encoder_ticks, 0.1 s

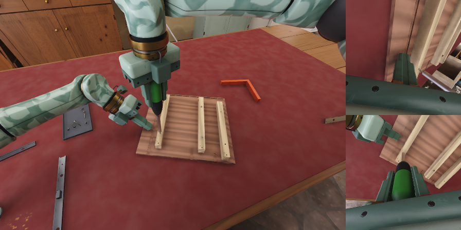R joints 125 13 -94 94 -106 108 16, 489 -4 950, -1 0 -100, 50 -87 0, 30. L joints 84 33 -80 87 -90 75 4, 531 35 782, -21 -66 -72, -21 -68 70, 0. Torso joints 181. Base. Head -8 50. Camera 216 -10 1208, 64 -9 -77, -13 -99 0
3469,2197,976,3121,842,3273,2231,30,3004,2420,1141,3036,1023,2899,2091,0,181,0,0,2048,1961,2618

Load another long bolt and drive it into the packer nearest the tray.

3464,2196,974,3124,840,3270,2235,20,3003,2417,1137,3035,1019,2898,2096,0,181,0,0,2048,1963,2618
